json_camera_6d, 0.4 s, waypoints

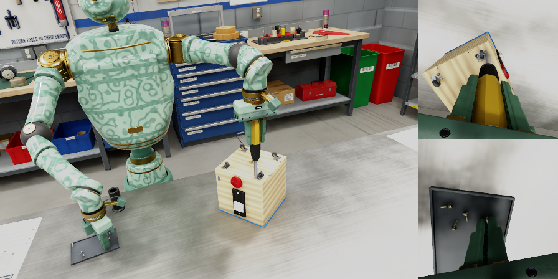R -335 337 973, 9 88 46, 69 28 -67, 2. L 134 -2 875, 8 88 47, -96 20 -19, 28. Base. Camera 730, -9 -88 -46
{"right": {"position": [-0.335, 0.337, 0.973], "rotation": [0.721, -0.377, 0.581, 0.686, 0.279, -0.672], "gripper": 0.002}, "left": {"position": [0.134, -0.002, 0.875], "rotation": [0.261, 0.435, -0.862, -0.962, 0.196, -0.192], "gripper": 0.028}, "base": [0.000, 0.000, 0.000]}

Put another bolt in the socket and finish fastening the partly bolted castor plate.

{"right": {"position": [-0.333, 0.331, 0.970], "rotation": [0.726, -0.389, 0.567, 0.679, 0.276, -0.680], "gripper": 0.000}, "left": {"position": [0.135, -0.001, 0.875], "rotation": [0.262, 0.437, -0.861, -0.961, 0.196, -0.193], "gripper": 0.000}, "base": [0.000, 0.000, 0.000]}
